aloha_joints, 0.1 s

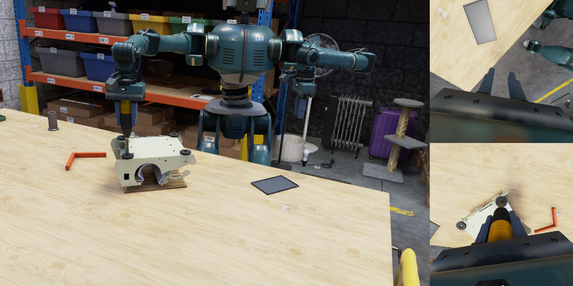R joints 95 32 -101 34 -80 88 2, 623 -387 244, 0 0 -100, 0 -100 0, 35. L joints 86 51 -83 115 -90 95 -22, 410 200 244, 0 0 -100, -100 -8 0, 30. Torso joints 421. Base. Camera 1680 -133 579, -94 2 -35, 0 100 6
[1.507, 0.888, -1.444, 2.002, -1.576, 1.660, -0.377, 0.27, 1.654, 0.553, -1.770, 0.589, -1.404, 1.541, 0.029, 0.32, 0.421, 0.000, 0.000, 0.000]

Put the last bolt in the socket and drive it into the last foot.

[1.507, 0.885, -1.445, 1.998, -1.576, 1.661, -0.378, 0.27, 1.642, 0.547, -1.770, 0.575, -1.403, 1.534, 0.022, 0.00, 0.421, 0.000, 0.000, 0.000]
